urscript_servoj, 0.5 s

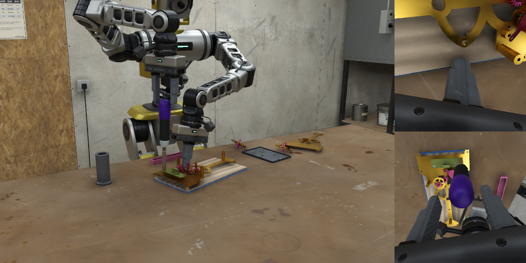R joints 121 35 -125 77 -61 84 95, 518 -243 248, -3 -2 -100, -89 -45 4, 52. L joints 71 -10 -92 58 -106 68 69, 456 -149 19, 7 -21 -98, -1 -98 21, 0. Torso joints 373. Base. Camera 1568 -702 450, -85 46 -25, 47 88 -1
servoj([2.1097, 0.6035, -2.1803, 1.3372, -1.0730, 1.4622, 1.6596]) # right
rq_move(134) # right
servoj([1.2439, -0.1683, -1.6143, 1.0121, -1.8426, 1.1952, 1.2061]) # left
rq_move(255) # left
set_torso([0.373])
set_base([0.000, 0.000, 0.0000])

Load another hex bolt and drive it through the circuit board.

servoj([2.0163, 0.6300, -2.1737, 1.3772, -1.1413, 1.3781, 1.6865]) # right
servoj([1.2275, -0.1728, -1.6239, 0.9895, -1.8436, 1.1877, 1.1940]) # left
set_torso([0.371])
set_base([0.000, 0.000, 0.0003])
